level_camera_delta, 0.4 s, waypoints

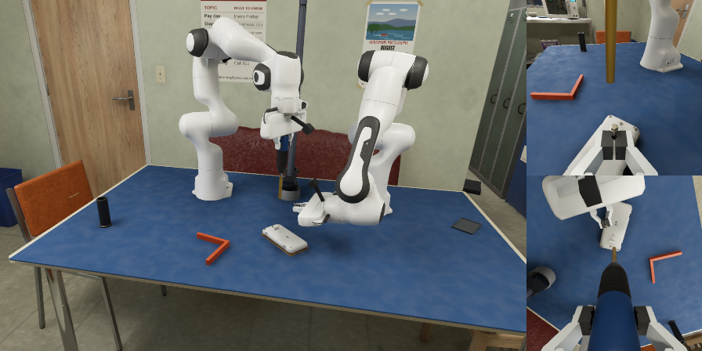R 73 318 1112, 0 100 -1, -64 -1 -77, 37. L 132 540 1091, -90 16 41, 41 -2 91, 2. Camera 681, 1 36 93, 100 -2 0

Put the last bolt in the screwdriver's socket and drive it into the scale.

R500499500500500500490 L458502515499501504501
